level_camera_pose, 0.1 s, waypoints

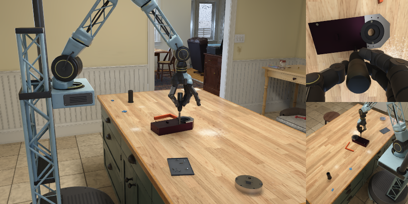R 157 428 1538, 2 100 4, 96 -3 29, 17, tips 0 -22 175, 30 12 177, 0 18 178, -30 95 176. Camera 1362, 0 26 96, 100 0 0
R539607634502600504596497529017t500500500i500500500m500500500r500500500

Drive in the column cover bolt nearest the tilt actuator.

R539608634502600504596497529002t500520492i500487494m500481492
